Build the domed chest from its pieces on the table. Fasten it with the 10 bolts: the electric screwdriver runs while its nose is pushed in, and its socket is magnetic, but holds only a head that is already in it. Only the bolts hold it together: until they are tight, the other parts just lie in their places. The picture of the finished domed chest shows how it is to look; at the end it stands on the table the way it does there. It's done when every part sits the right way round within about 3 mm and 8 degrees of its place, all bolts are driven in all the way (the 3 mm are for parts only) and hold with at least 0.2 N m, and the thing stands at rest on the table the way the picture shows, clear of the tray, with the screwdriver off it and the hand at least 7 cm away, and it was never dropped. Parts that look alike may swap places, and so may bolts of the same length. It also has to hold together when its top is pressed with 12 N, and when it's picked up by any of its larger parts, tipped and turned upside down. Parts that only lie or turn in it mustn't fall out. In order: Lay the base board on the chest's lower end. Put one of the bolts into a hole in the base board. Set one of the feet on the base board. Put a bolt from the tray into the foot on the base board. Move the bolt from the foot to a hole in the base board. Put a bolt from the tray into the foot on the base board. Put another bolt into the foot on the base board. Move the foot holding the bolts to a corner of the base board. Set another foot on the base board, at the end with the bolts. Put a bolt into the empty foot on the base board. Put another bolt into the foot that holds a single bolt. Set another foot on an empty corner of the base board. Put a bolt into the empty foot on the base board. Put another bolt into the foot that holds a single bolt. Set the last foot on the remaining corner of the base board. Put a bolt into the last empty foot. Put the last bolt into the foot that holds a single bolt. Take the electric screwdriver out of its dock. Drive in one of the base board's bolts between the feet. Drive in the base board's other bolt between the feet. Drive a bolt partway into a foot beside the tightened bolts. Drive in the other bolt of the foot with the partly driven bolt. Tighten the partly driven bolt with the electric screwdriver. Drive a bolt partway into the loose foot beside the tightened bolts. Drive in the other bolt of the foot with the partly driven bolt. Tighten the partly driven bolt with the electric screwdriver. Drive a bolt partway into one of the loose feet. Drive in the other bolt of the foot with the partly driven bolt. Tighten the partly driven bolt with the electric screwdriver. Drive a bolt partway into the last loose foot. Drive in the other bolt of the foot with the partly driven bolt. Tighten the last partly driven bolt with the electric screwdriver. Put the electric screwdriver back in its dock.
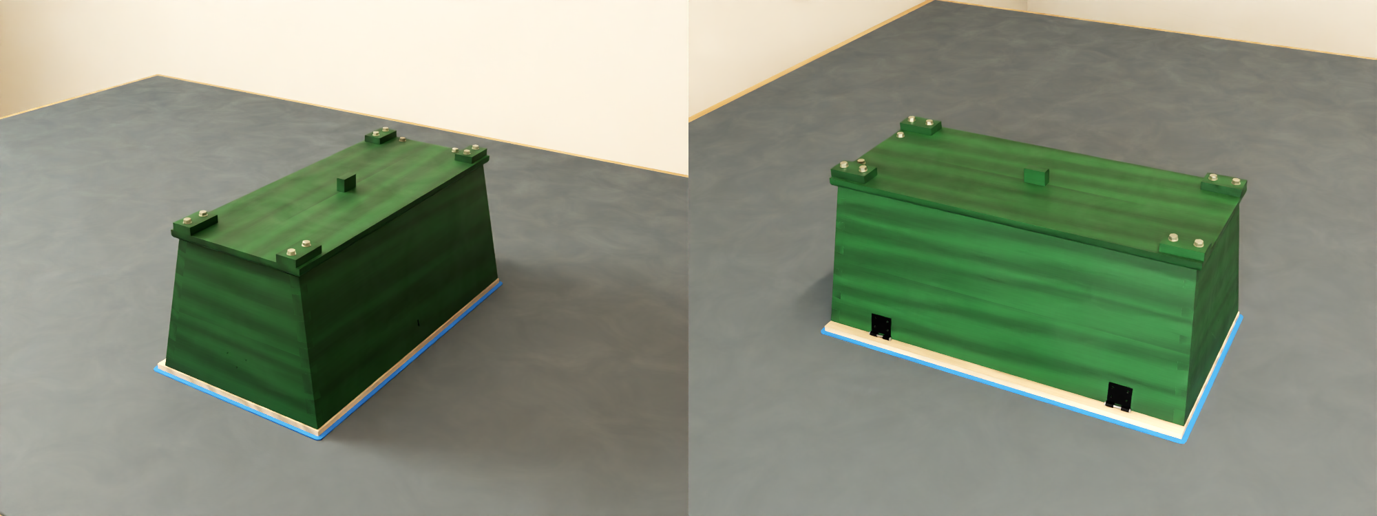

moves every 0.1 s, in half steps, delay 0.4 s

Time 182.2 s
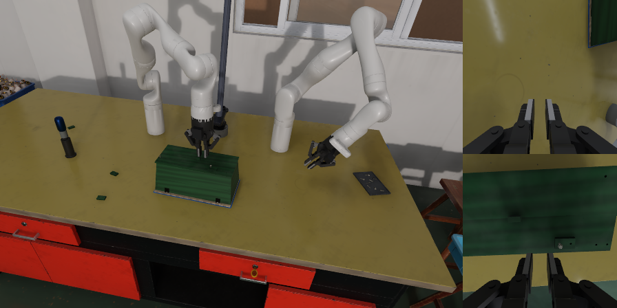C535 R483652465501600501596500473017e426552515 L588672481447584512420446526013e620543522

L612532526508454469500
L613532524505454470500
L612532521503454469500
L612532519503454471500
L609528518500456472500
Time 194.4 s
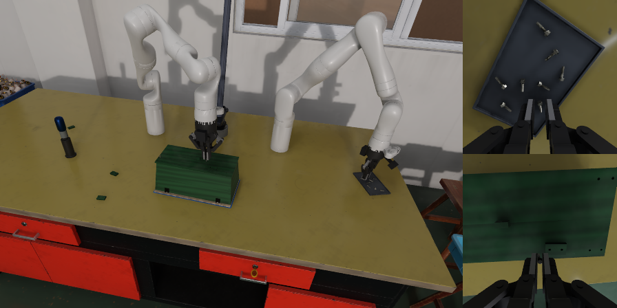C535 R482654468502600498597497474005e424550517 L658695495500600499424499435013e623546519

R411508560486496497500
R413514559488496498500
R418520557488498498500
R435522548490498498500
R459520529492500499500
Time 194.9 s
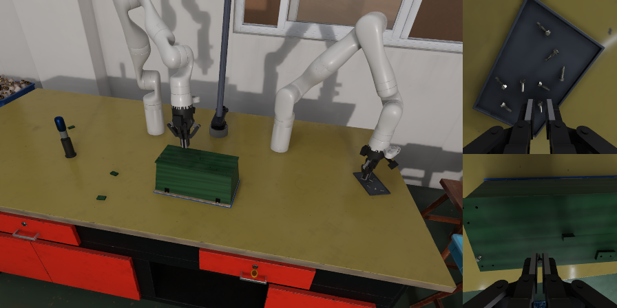C535 R460652482505599485597491476005e408533542 L658695495500600499424499435013e623546519

R480516512
R492512505500500500500
R497506503
hold
hold
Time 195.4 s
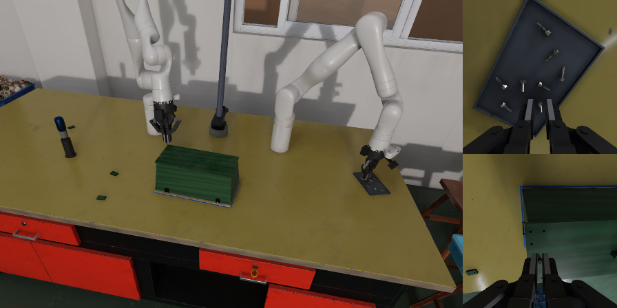C535 R442657495508596475597487480005e402527562 L658695495500600499424499435013e623546519

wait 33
R498504499
R499506497
R499510497
R501508498
R500508500
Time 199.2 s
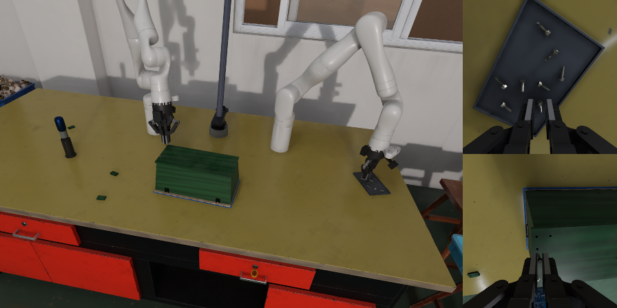C535 R441658495508597475597487480005e402527562 L658695495500600499424499435013e623546519

R502506501
R500506500
R500504500
R499504502
hold
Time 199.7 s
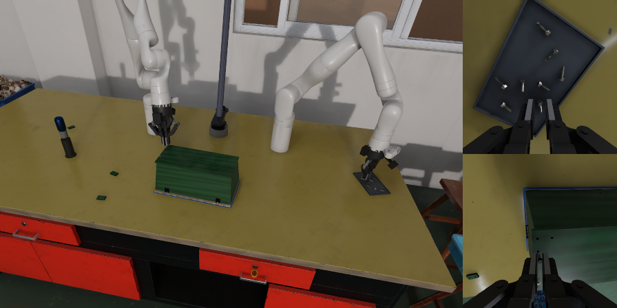C535 R441660495508597475597487480005e402527559 L658695495501600499424499435013e623546519

R499504504
R500504504
R499502502506500500500
R500502500516500502500
R500504496524500499500
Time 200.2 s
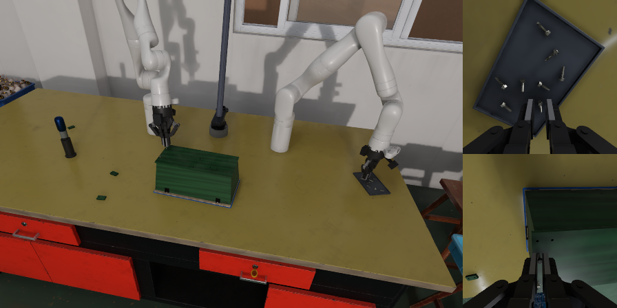C535 R441661495508597475597487480005e402527559 L658695495500600499424499435013e623546519

R500504494527500495500
R500504494526500493500
R500504494526500495500
R500504494519500496500
R501504496
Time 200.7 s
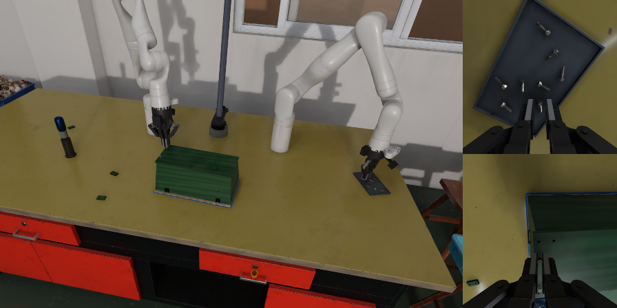C535 R441662495508598484597489479005e400529553 L658695495501600499424500435013e623546519

R501504498
hold
hold
hold
hold
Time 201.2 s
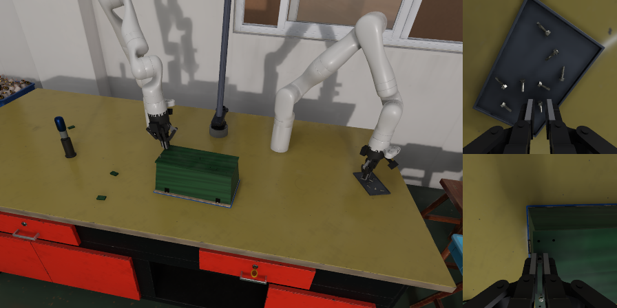C535 R440662494512599502597489477005e395534541 L658695495501600499424500435013e623546519

hold
hold
hold
hold
hold
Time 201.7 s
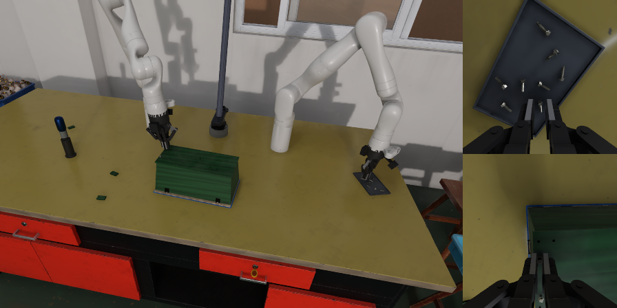C535 R441663494512599502597489477005e395534541 L658695495500600499424499435013e623546519

hold
hold
hold
hold
hold
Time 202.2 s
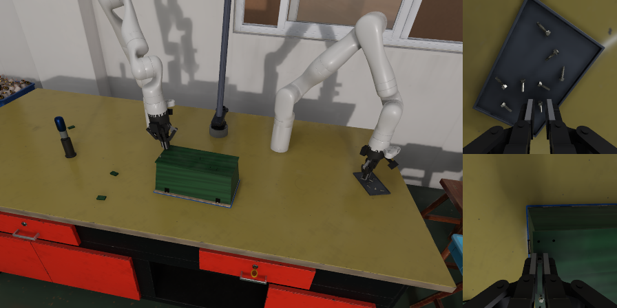C535 R441663494512599502597489477005e395534541 L658695495500600499424499435013e623546519

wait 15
R500500500
R500498500
R500500500
R500502500
R502504501
hold
R502506501
R500508500
hold
hold
R500500500
